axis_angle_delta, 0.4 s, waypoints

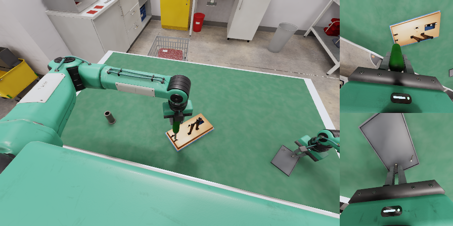R 526 -586 26, 0 0 -100, 78 63 0, 10. L 450 64 240, 3 1 -100, 35 -94 0, 33. Base. Camera 126 15 773, 56 14 -82, 23 -97 0

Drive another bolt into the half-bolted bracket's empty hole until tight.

right position: 0.0 0.1 -0.6; rotation: 0.01 0.00 1.00 5.7
left position: 0.0 0.0 0.1; gripper: 2.3
